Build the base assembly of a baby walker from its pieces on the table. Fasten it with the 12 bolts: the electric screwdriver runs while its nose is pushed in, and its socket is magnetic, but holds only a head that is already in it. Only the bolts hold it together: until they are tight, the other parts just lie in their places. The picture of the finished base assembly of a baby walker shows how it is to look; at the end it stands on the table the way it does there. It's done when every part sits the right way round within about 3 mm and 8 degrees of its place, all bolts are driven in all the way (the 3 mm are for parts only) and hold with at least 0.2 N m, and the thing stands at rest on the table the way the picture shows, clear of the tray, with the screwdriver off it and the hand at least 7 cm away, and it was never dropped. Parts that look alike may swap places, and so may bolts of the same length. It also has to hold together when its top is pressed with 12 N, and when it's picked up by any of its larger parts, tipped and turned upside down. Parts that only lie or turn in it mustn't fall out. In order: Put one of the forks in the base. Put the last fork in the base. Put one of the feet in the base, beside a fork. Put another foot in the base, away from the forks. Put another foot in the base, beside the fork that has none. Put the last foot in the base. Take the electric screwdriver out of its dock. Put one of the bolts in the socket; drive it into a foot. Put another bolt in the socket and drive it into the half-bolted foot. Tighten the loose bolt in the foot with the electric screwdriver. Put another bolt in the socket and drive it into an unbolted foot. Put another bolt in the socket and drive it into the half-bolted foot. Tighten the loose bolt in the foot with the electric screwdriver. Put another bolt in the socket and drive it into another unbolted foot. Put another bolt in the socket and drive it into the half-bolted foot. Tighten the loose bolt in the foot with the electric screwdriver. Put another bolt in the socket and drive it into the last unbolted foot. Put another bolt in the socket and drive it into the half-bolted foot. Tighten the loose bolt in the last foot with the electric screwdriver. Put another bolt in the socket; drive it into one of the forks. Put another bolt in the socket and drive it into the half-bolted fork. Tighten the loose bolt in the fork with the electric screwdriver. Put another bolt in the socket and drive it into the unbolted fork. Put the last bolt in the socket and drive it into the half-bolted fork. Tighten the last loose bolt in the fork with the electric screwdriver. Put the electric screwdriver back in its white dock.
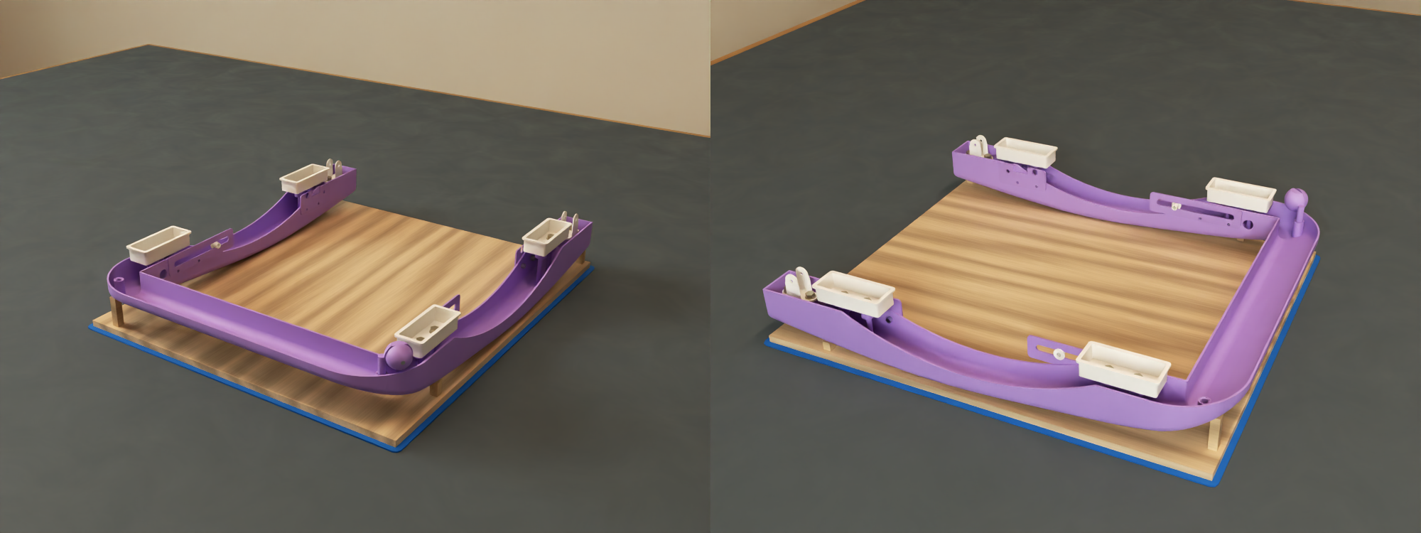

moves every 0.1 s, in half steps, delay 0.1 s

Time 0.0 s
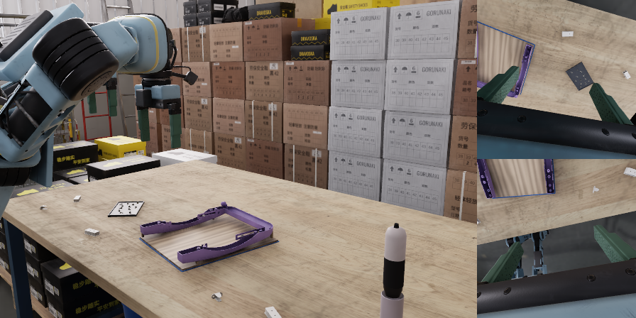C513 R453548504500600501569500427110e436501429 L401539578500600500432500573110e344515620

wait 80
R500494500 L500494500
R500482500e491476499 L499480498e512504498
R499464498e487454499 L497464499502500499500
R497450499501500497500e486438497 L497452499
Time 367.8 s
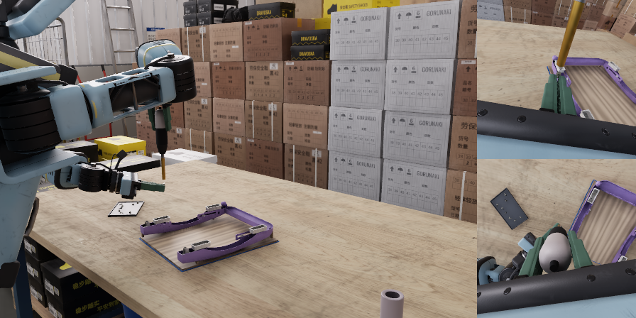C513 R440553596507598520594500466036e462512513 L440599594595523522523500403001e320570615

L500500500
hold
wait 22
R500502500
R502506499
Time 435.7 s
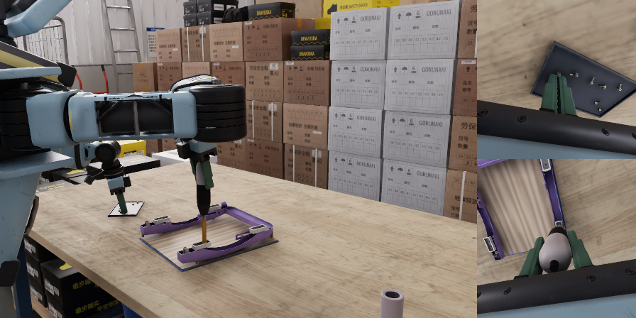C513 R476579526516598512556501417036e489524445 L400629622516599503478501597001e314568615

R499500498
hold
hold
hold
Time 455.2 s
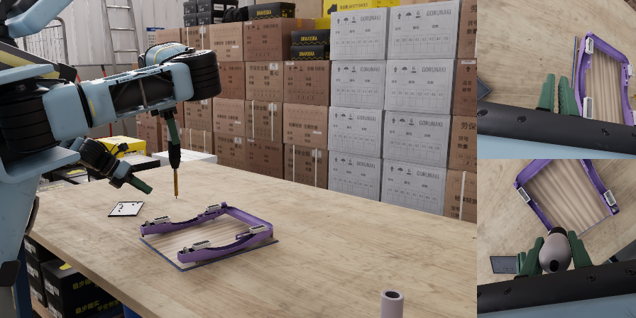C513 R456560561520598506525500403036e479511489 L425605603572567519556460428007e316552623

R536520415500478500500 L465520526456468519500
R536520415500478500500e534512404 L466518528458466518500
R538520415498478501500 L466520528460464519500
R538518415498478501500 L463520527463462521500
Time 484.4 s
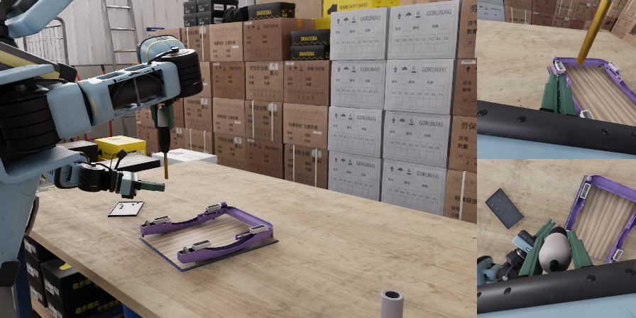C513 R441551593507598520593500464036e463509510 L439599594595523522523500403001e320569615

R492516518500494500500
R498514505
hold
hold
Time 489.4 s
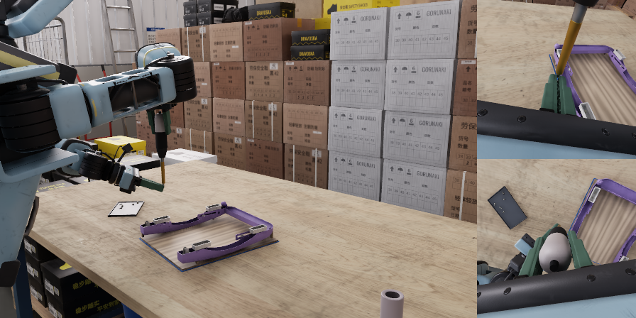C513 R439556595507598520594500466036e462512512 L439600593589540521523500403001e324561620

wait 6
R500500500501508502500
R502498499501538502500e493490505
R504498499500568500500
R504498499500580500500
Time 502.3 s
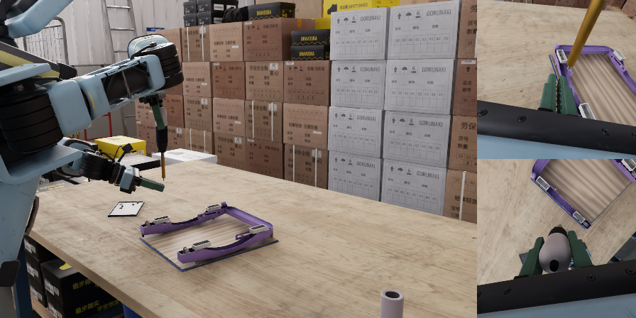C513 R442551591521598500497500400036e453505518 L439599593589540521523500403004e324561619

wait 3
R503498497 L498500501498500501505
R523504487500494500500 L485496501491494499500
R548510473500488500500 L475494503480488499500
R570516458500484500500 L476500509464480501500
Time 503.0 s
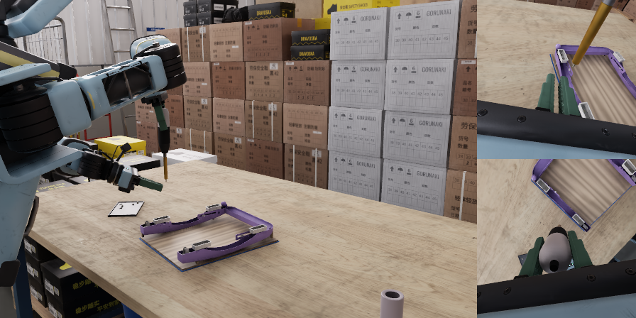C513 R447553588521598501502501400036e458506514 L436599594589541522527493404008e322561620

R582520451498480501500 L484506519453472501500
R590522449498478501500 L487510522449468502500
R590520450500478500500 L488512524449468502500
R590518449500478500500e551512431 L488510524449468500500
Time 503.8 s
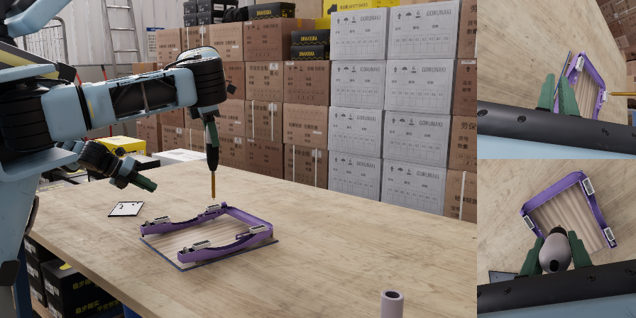C513 R485563567519598507534500406036e481514486 L430603603577559524562435456008e316564618

R585520453500478500500 L484510521453462501500
R583520449500478500500 L484510521453460501500
R583520449500480500500 L486508520455458500500
R573520455500482500500 L486512520458458501500
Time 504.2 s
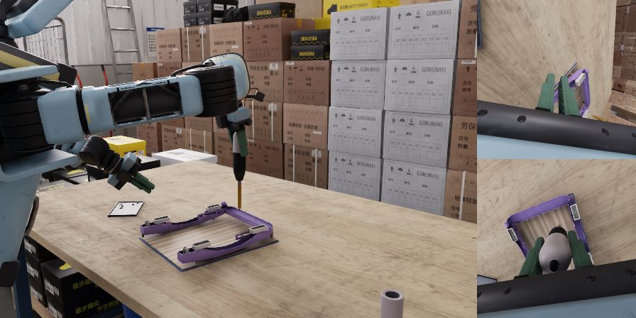C513 R504568557518598511549500413036e486518474 L426605608570567524569427501008e314566617

R558518467500484500500e508508469 L486510520458458501500
R540520481499490498500 L484510521460456501500
R520522490499496498500 L484510521461456500500
R507514497500498500500 L486512520461454500500e503506497
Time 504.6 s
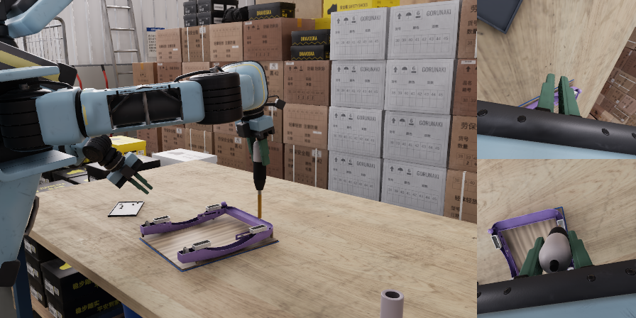C513 R513573552517598512556500417036e487520470 L423607612563574524561435545008e314568615

R502502499 L487510522461452500500
L489508521464452501500
L486508520466452500500
R498498501 L487508522466450500500
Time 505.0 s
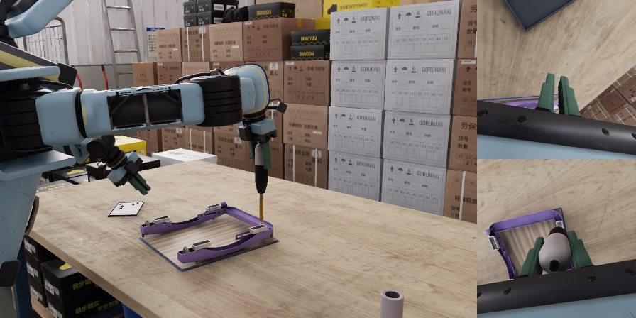C513 R514573552517598512556500417036e487521470 L421609617554581523537452579008e315570614

L485508523468448501500
L484510521470448501500
L484510521470448501500
L487508522473448502500
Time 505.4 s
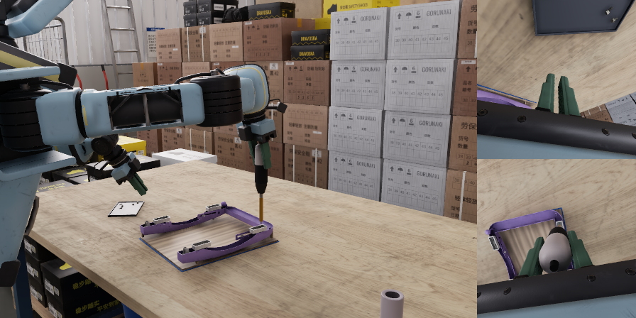C513 R514573552517598512556500417036e487521470 L417611621545586523502474596008e316573613

L487506522473446502500
L484508521475444501500
L484510521477444500500
L486508520479444502500
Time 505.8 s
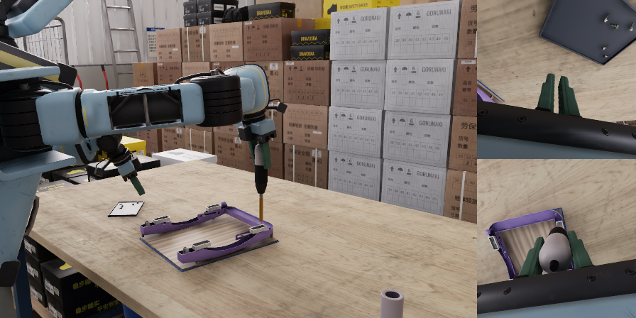C513 R514573552517598512556500417036e487521470 L414613626535591522462493592008e319576610

L487508522480444503500
L485508523482442503500
L484508521484442502500e515506494
L482508520484442502500
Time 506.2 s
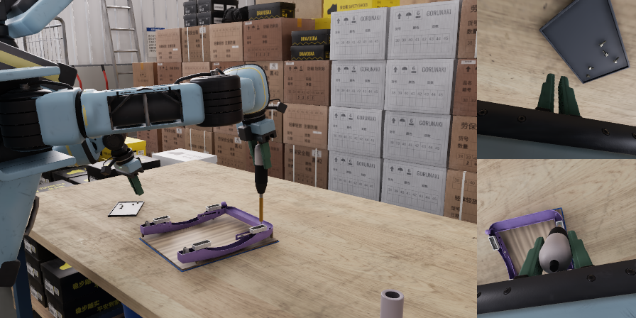C513 R514573552517598512556500417036e487521470 L411615631524595521427504568008e323578609

L484508521485442501500
L484508521488442502500
L484506521489440504500
L486506520491440504500
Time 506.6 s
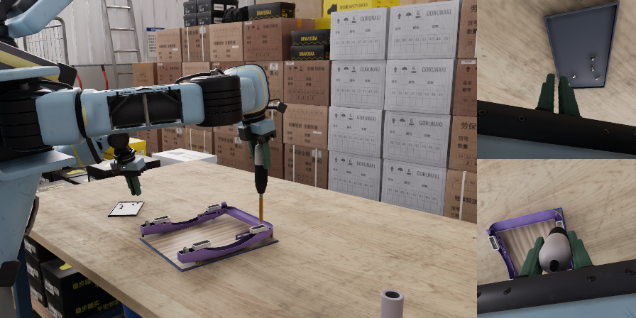C513 R514573552517598512556500417036e487521470 L408617635513597519404507529008e327580607

L486508520493440503500
L484508521494440502500
L484506521495440504500
L484508521496440506500
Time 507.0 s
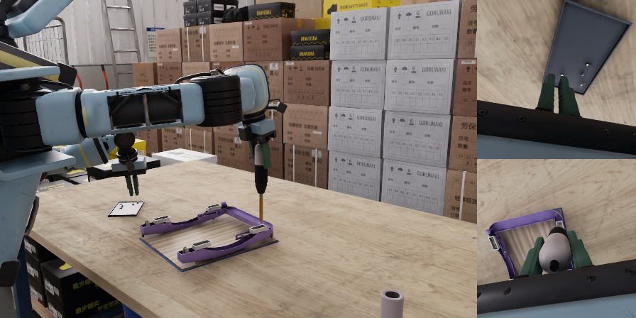C513 R514573552517598512556500417036e487521470 L404618640502598517402505483008e332582605

L486508518498440505500e522498496
L486510518498444505500
L486512518497448503500
L490520512499462503500
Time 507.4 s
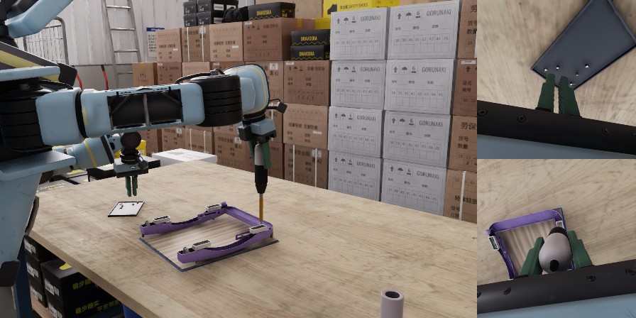C513 R514573552517598512556500417036e487521470 L401621644492599513418501443008e337581604

L495524508501480502500
L500516504500492500500
L501506502
L500500500
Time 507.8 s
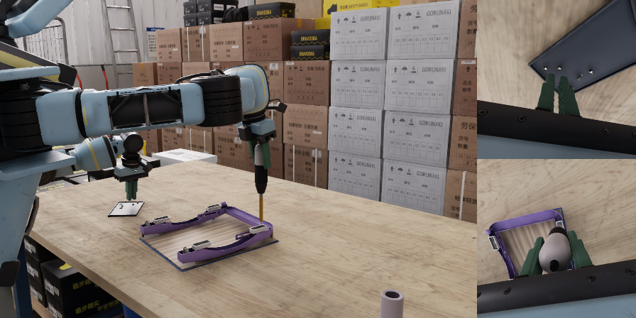C513 R514573552517598512556500417036e487521470 L401624645490599512424500435008e339582603

hold
hold
hold
hold
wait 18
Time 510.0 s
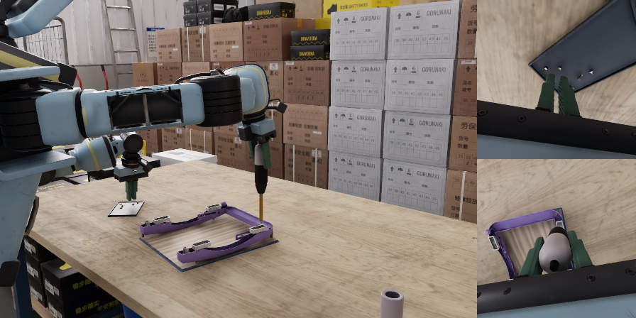C513 R514573552517598512556500417036e487521470 L401624645490599512423500436008e338582603

hold
hold
hold
hold
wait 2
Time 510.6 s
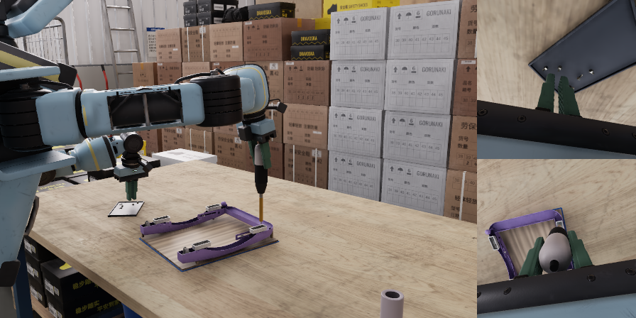C513 R514573552517598512556500417036e487521470 L401624645490599512423500436008e338582603

hold
hold
hold
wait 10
R497502499 L499506498
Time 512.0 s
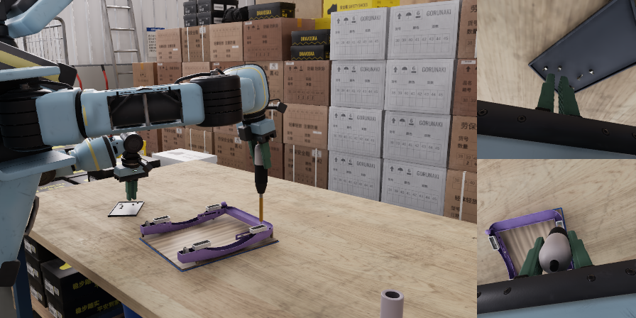C513 R514573552517598512556500417036e487521470 L401624645490599512423500436008e338582603

R496512495 L497516497
R498520494 L497522497
R500516496 L499518498
R500508500 L500512500
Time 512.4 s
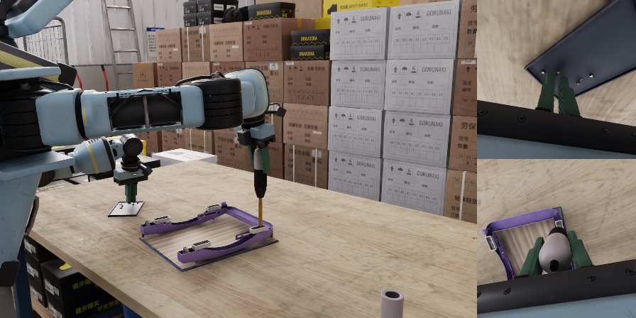C513 R513577551517598512556500417036e488522469 L400627645490599512423500436008e338583602

R500504500 L500506500
R498502501 L500504500
hold
hold
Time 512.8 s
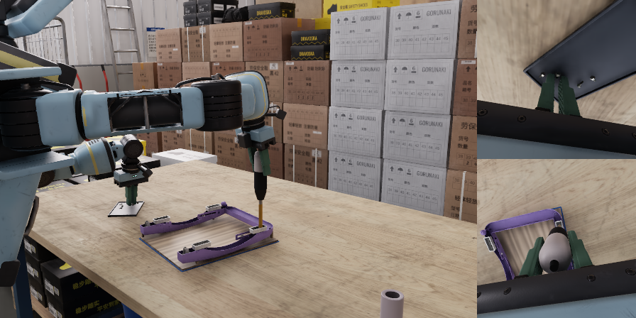C513 R513578551517598512556500417036e488523469 L400629645490599512423500436008e338583601

R500498500 L500502500500500500492
hold
hold
hold
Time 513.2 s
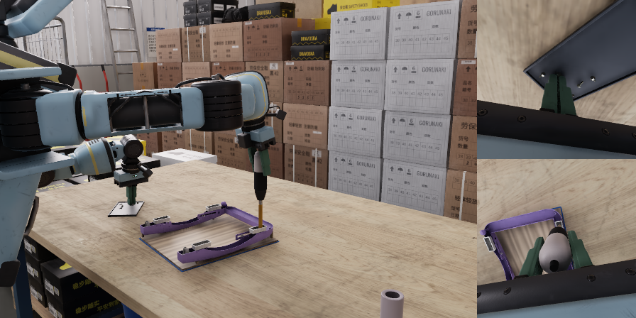C513 R513578551517598512556500417036e488523469 L400629645490599512423501436001e338583601

hold
hold
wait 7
R500500500
R501502502
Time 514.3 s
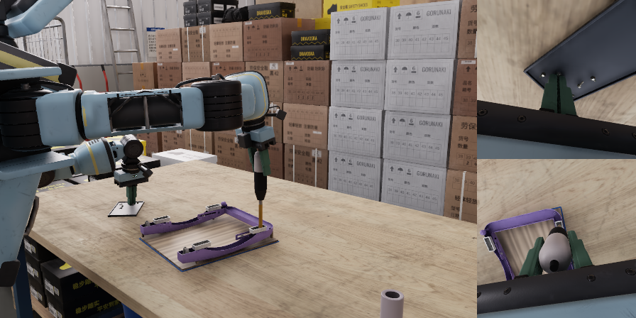C513 R513578551517598512556500417036e488523469 L400629645490599512423501436001e338583601

R501502502
hold
R501500502
R499500503
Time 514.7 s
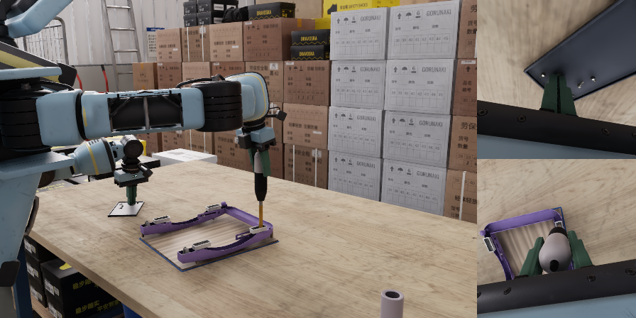C513 R513579551517598512556500417036e488523469 L400629645490599512423501436001e338583601

R498500501
R497500497
R501500497
R504498500
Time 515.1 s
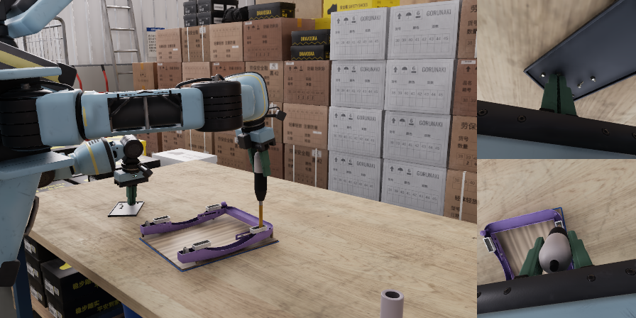C513 R513579551517598512556500417036e488524469 L400629645490599512423501436001e338583601

hold
R500498500
hold
hold
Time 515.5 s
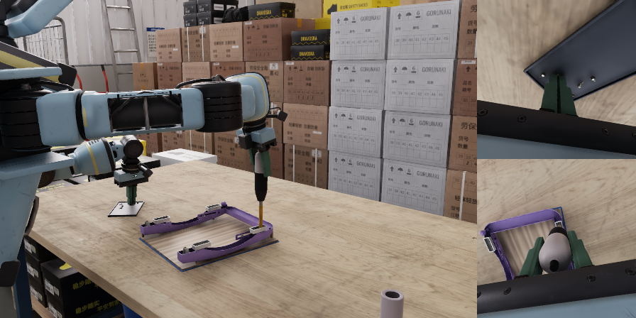C513 R513579551517598512556501417036e488524469 L400629645490599512423501436001e338583601

R500498500
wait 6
R500500500
R500502500
R500504500
R500506500
R498510501
R498510501
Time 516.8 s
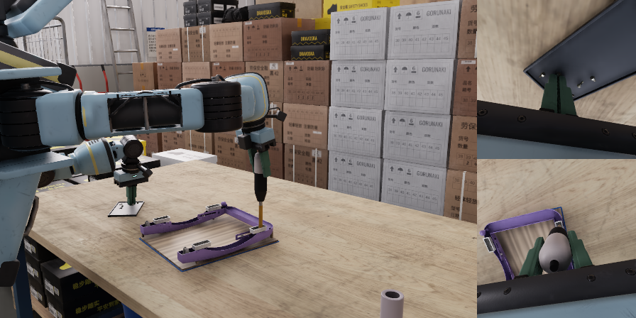C513 R513579551517598512556500417036e488524469 L400629645490599512423501436001e338583601

R500508500
hold
hold
hold
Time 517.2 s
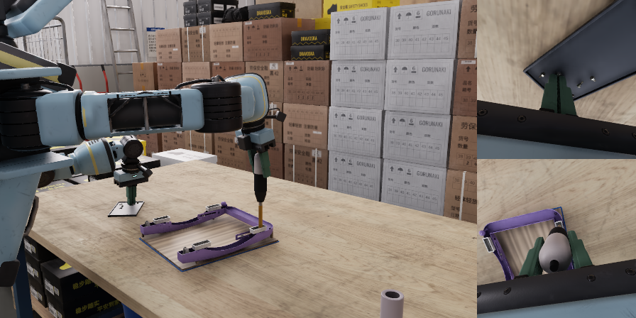C513 R513579551517598512556500417036e488524469 L400629645490599512423501436001e338583601

hold
hold
R502508499
hold
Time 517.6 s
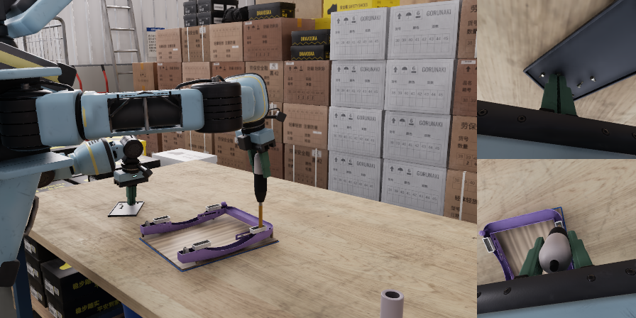C513 R513579551517598512556500417036e488524469 L400629645490599512423501436001e338583601

hold
hold
R500504500
R500498500
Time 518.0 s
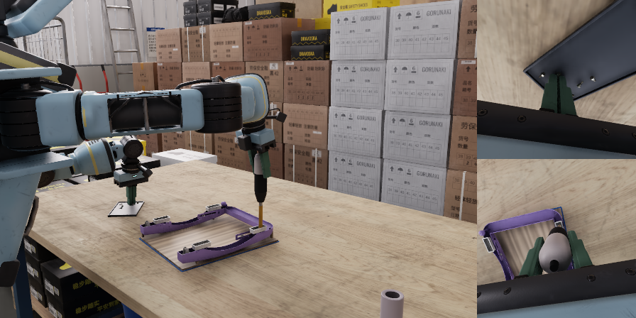C513 R513579551517598512556501417036e488524469 L400629645490599512423501436001e338583601

R500498500
R500500500
hold
hold
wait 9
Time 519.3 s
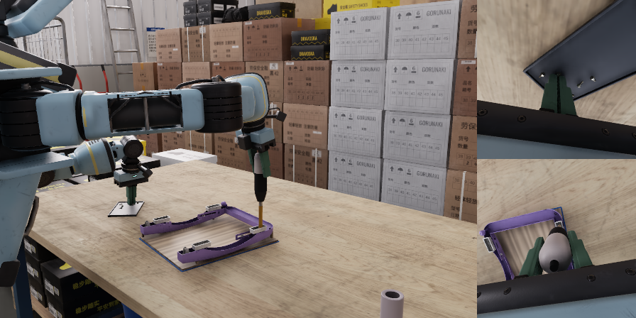C513 R513579551517598512556501417036e488524469 L400629645490599512423500436001e338583601

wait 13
R502498499 L500500500
R502492499 L502482499500508500500
R500482500 L505462496502516499500
R495464504499498498500e499478503 L509462490503534497500
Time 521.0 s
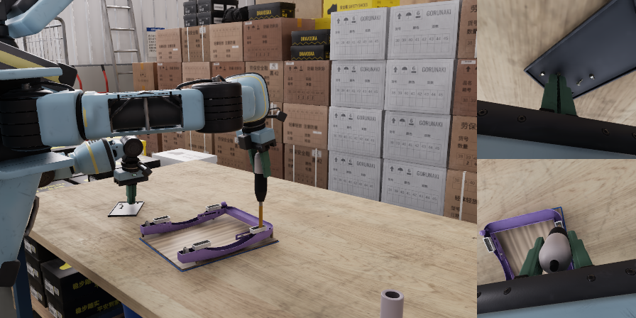C513 R514578551517598512556501417036e488524469 L401625644491599513420501440001e337583602

R485452510499496498500 L513478482504550494500
R457456527500490500500 L514490482504558494500e469496510
R431462544500484500500 L516490481504560494500
R418470553500480500500 L514494482504560494500
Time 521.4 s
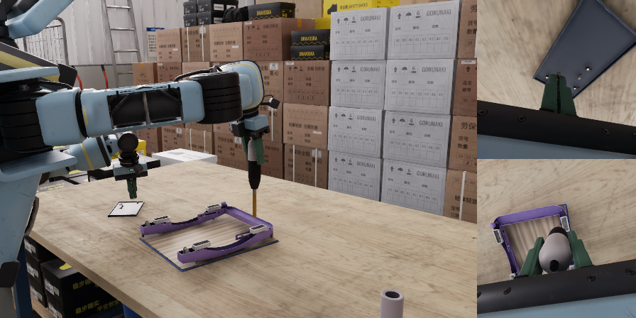C513 R505569557517598513562500422036e486518473 L404621640502598519403506478001e332582604

R416474556500478500500 L514496480506560493500
R416470556500478500500e484482547 L516492481509560495500
R418468553500480500500 L518492480509560496500
R417470551500480500500 L517492478511560496500
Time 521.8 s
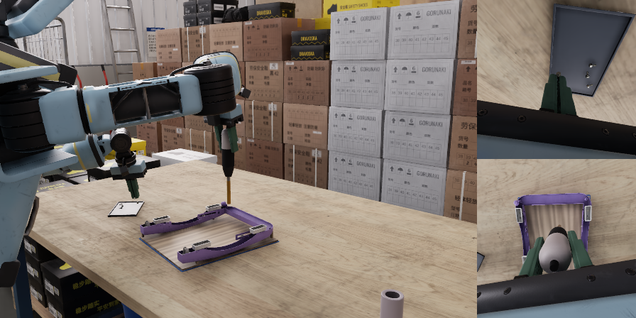C513 R487563568514598515574500433036e483515483 L408620636514597521403509524001e326582606

R417470551500478500500e474482551 L518490480513558495500
R415472552500478500500 L517492478514558497500
R415472552501480502500 L516490479516558496500
R416476549501480502500e466484552 L516494479518558497500
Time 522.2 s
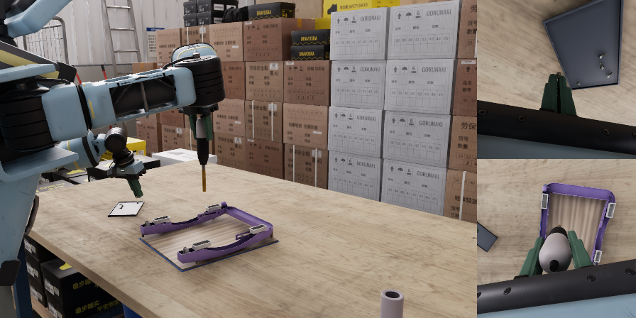C513 R468557579511598517584500445036e477512494 L412618631527594522423507564001e322579607

R418470549502480499500 L518490480520556497500
R419468550502480499500 L517490478522554496500
R419474552500480500500 L514494475525556497500
R426476548500482500500 L516490479525556499500
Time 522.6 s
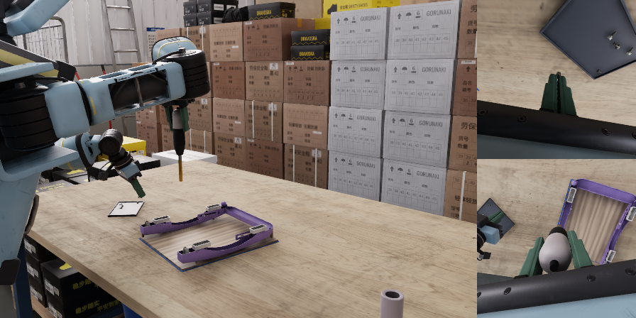C513 R450551590508598519591500459036e467509506 L415616627539589524457494590001e318577609

R439486536500484500500e461488538 L516488481527554498500
R461502521500490500500 L516490479529552497500
R482518509500496500500 L516490479529552497500
R495516504 L517490478532552499500
